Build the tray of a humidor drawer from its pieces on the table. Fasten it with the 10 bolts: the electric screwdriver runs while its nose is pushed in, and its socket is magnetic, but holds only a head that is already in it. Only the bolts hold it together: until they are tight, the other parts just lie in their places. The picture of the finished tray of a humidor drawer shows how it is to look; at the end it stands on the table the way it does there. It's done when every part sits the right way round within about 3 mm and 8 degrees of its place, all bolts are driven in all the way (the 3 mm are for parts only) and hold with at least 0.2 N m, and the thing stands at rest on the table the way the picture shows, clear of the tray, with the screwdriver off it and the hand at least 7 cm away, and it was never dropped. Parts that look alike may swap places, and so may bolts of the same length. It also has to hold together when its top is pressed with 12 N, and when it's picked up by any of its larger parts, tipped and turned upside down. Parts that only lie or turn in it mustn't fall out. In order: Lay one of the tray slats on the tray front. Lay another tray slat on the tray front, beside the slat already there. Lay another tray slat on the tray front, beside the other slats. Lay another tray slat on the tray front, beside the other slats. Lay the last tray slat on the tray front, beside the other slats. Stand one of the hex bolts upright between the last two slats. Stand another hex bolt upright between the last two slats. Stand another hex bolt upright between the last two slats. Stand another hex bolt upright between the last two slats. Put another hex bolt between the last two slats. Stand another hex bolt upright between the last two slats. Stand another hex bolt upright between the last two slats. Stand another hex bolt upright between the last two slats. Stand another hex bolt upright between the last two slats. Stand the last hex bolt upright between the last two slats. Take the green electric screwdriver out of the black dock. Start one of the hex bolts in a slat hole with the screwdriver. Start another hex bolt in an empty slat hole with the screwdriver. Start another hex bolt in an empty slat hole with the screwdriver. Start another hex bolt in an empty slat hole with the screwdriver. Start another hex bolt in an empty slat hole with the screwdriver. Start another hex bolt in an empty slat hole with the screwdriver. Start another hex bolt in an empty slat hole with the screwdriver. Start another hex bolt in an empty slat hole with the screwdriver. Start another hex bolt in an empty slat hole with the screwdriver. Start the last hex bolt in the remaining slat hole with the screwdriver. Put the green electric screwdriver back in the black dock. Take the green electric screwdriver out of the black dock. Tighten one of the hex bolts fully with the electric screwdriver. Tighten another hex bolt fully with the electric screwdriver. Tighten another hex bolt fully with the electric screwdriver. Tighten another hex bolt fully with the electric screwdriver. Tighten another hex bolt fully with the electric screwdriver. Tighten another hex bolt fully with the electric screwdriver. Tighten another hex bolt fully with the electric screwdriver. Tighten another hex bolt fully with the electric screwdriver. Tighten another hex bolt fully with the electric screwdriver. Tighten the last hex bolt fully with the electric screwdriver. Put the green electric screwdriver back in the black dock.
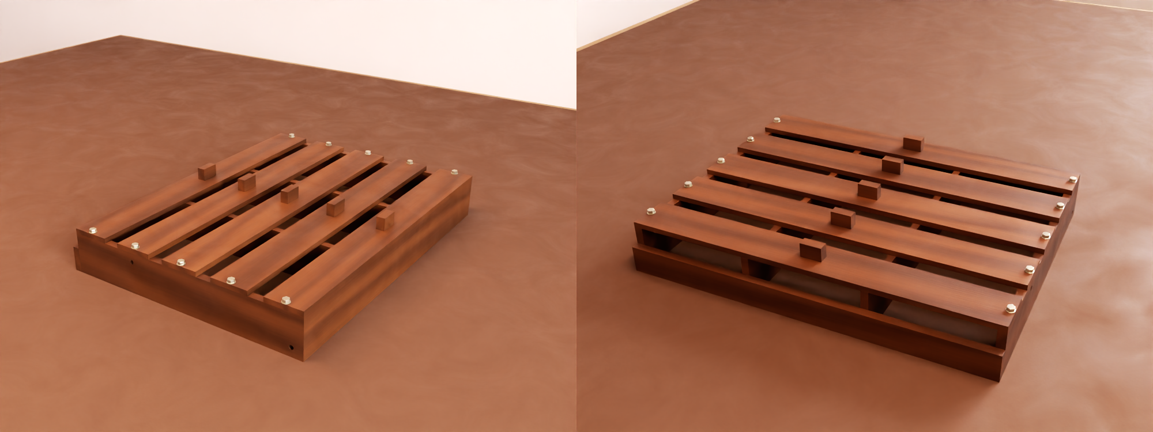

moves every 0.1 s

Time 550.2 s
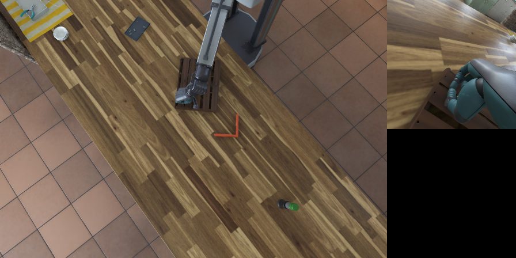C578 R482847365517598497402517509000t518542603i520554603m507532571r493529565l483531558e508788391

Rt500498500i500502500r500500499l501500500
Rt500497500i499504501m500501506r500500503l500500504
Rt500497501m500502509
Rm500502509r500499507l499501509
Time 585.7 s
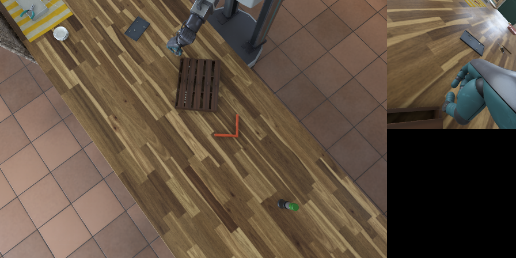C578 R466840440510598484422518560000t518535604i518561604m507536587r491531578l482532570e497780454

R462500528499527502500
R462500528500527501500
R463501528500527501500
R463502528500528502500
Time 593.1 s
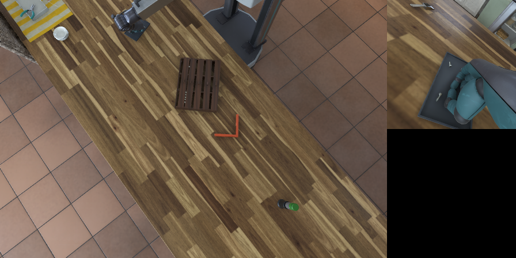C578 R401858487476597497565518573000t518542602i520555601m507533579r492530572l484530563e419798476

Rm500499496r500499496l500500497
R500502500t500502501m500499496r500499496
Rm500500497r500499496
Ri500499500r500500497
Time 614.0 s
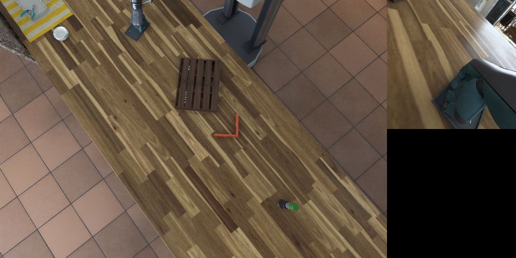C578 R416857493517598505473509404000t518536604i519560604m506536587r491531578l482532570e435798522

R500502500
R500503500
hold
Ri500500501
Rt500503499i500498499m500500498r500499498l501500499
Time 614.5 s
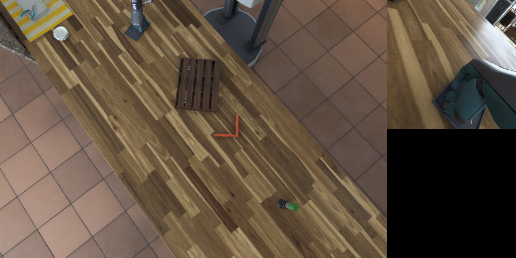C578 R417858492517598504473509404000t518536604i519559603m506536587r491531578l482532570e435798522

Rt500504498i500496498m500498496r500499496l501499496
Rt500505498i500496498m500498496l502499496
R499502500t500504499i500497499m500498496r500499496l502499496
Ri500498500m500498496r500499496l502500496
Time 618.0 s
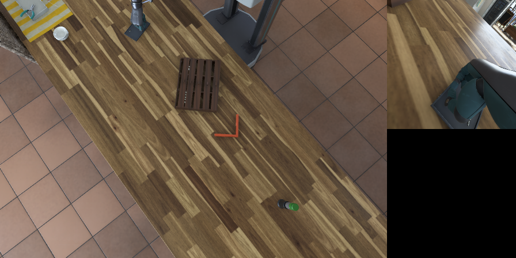C578 R417854491517598504471509405000t518543603i520554603m507533576r492530569l483531562e436795521

R510493482501508501500
R513491476501510501500
R516490472501512501500
R520489467501514501500
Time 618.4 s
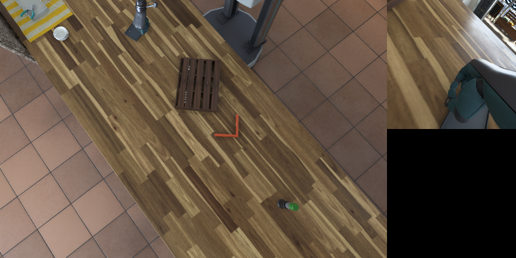C578 R423851481516599503457510410000t518543603i520554603m507533576r492530569l483531562e446791513

R523488463501516501500
R526488460502517501500
R527488459502518501500
R528489458501519501500
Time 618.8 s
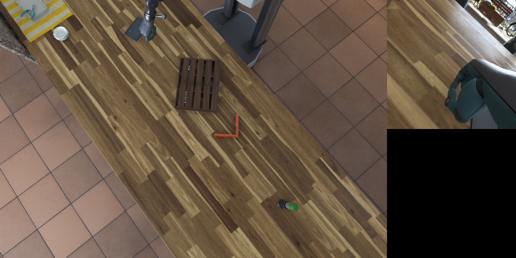C578 R434845465515599502436512424000t518543603i520554603m507533576r492530569l483531562e462786498

R529490459501519500500
R530491461502518500500
R532492463502518500500
R533493464501519500500
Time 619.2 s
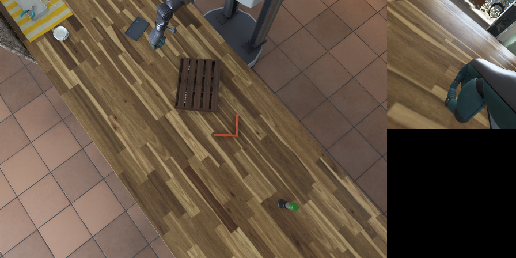C578 R447841448515599501418513444000t518543603i520554603m507533576r492530569l483531562e478782481

R534495465501519500500
R534495466501518499500
R535495468502518499500
R538496469502519499500
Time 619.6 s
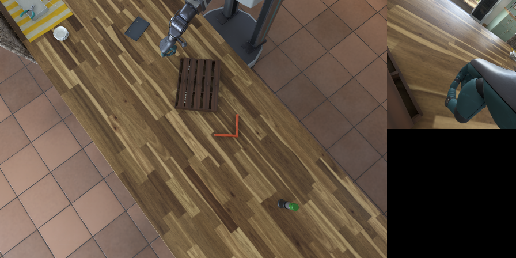C578 R462839433515599499406514468000t518543603i520554603m507533576r492530569l483531562e494780465

R539497470502519499500
R536498471501518498500
R533499473501516498500
R530501477501514498500
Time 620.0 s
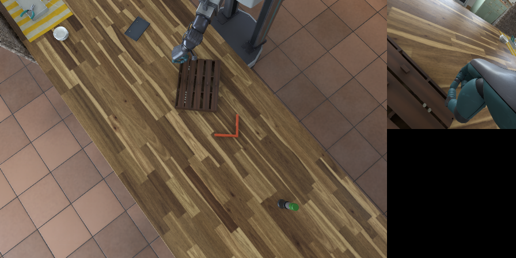C578 R478838421516599497401516494000t518543603i520554603m507533576r492530569l483531562e508779450

R525503481501512498500
R518508486501509498500
R511512492501505499500
R505512497
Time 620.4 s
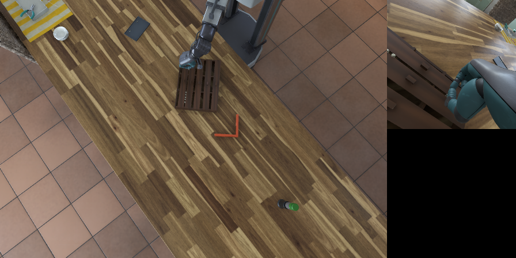C578 R487841415517599496402517508000t518543603i520554603m507533576r492530569l483531562e515782441

R500509499500501499500
R498505500
Rt500502499
hold
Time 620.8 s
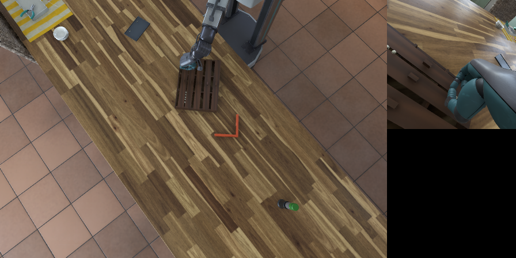C578 R487844415517598496402518509000t518543603i520554603m507533576r492530569l483531562e515784440

hold
hold
Rt501501499
hold
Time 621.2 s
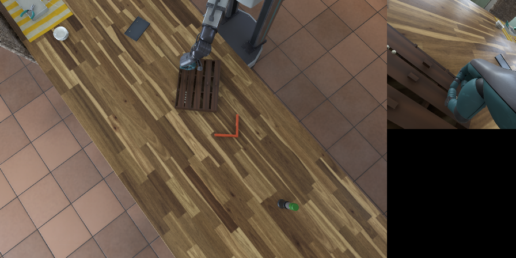C578 R487844415517598496402518509000t518543603i520554603m507533576r492530569l483531562e514783440

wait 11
Rt500502499
hold
hold
hold
hold
hold
R499500499t500502498
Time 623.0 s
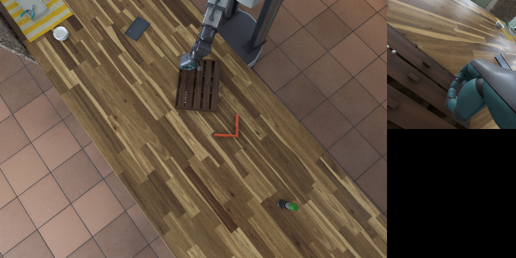C578 R487844415517598496402518509000t518543603i520554603m507533576r492530569l483531562e514783440

R499502496t500503498i501498499m500500499r499500497l501500499
R498504493m500499497r499500496l501500498
R498505493
R498505495m500499497r500500496l501500499
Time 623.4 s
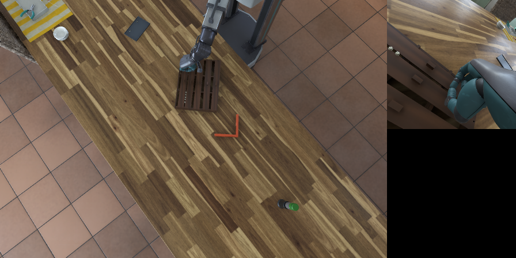C578 R487845412517598496402518509000t518543603i520554603m507533574r492530567l483531559e514785438

R499505498l501500499
R499504500m500500498
R499503500
R499501500
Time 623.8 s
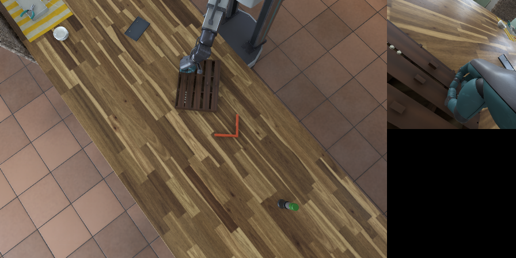C578 R487847412517598496402518509000t518543603i520554603m507532572r492529565l483531558e514786437

hold
hold
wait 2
Rt500501499i500499499r500500499
Rt500499500i500501500r500500501l500500501
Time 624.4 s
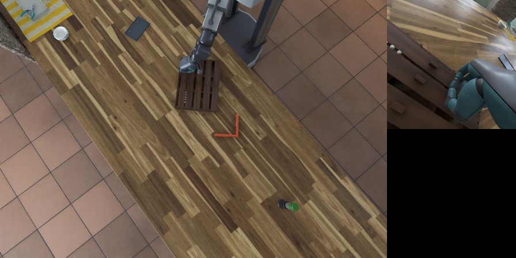C578 R487847412517598496402518509000t518543603i520554603m507532571r492529565l483531558e514786437

Rr499500500l499500500
Rt500499500r500500499l501500500
Rt500497501i500503501m500501505r500500503l501500504
Ri499503501m500502510l500500505
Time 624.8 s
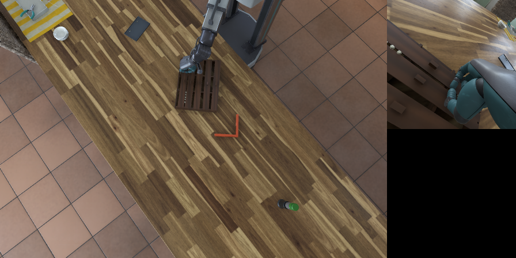C578 R487847412517598496402518509000t518541603i520556603m507533574r492529567l483531560e514786437

Rt500497501m500502511r499499506l500500506
Rm500503508r499500506l500501507
R499499500m500502506
R499497500t499499500r500501503l500502504
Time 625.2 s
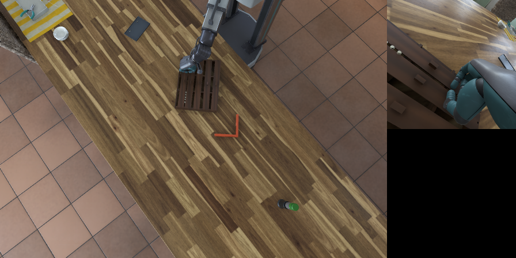C578 R487847412517598496402518509000t518539604i519558604m507536585r492529574l482531567e514786437

R499495501t499497500i499502500r500501502l500501502
R499494503t500499500i500501500r500501502l500501502
R499493506t500497501i499502501r500501502l500501502
R499492507
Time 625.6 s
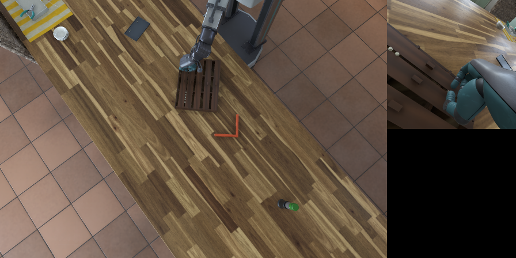C578 R487844413517598496402518509000t517536604i519559604m507536586r492531577l482532569e514784439

R500493507t500498500l500500502
R500495506i500501500
R499497503
hold
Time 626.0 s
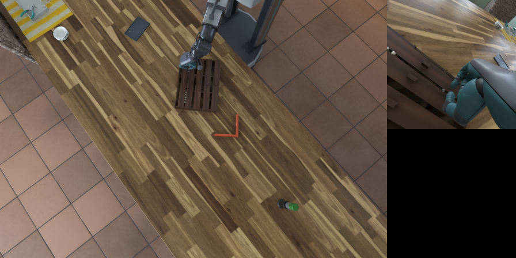C578 R487842415517598496402518509000t518535604i519560604m507536586r492531578l481532570e515782441

hold
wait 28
R497499500500498500500
R494499499500495500500
R489499497500491500500
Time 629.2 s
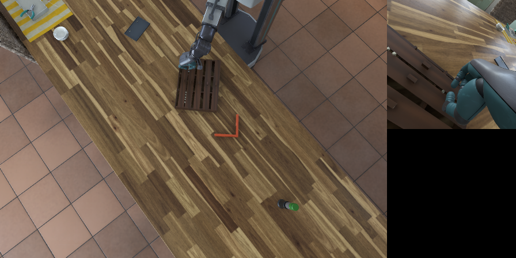C578 R486842415517598497402518506000t518535604i519560604m507536586r492531578l481532570e514782441

R484498495499486499500
R480497494499480499500
R478497495499476500500
R478497496499474499500
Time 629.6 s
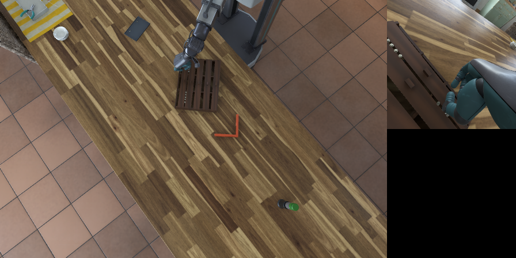C578 R479841412518598501404518479000t518535604i519560604m507536586r492531578l481532570e506781443

R479497498498473499500
R480497500498473499500
R481497502499473499500
R482497504499473499500
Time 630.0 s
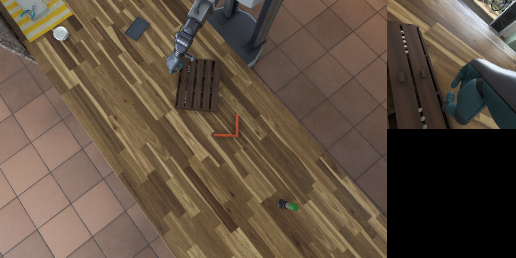C578 R471839412518598507420519443000t518535604i519560604m507536586r492531578l481532570e494780448

R484498506499473498500
R486499509499473498500
R487499511499473498500
R487500514500473499500
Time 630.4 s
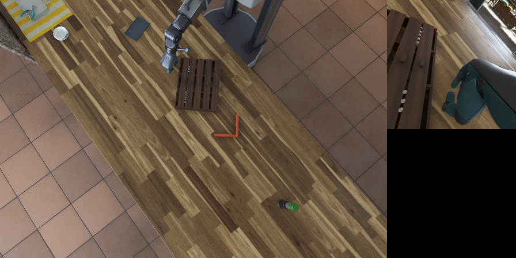C578 R465839416516598513449520416000t518535604i519560604m507536586r492531578l481532570e483779454

R486500517500473499500
R485500520500472498500
R484501523501472498500
R483502526501473498500
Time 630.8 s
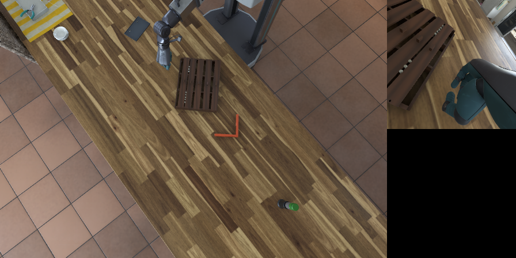C578 R459839424511598519487521403000t518535604i519560604m507536586r492531578l481532570e470780459

R482502529501473499500
R480502532501473499500
R480503534502473499500
R478504536502473499500
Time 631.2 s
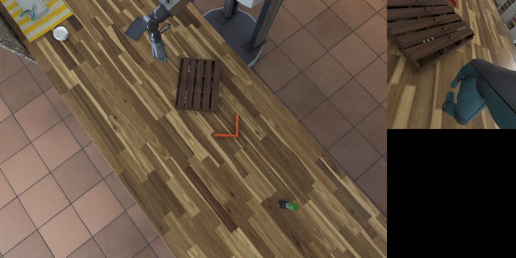C578 R451840437503597523526522406000t518535604i519560604m507536586r492531578l481532570e457781466

R475505537502473499500
R473505539502472499500
R471506541503473499500
R470506542503474499500
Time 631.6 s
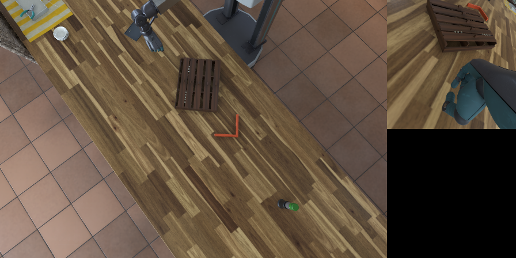C578 R440842454494597524561523424000t518535604i519561604m507536586r492531578l481532570e443783474

R469507543503474500500
R469507543503475500500
R468507542503477500500
R467507542503478500500
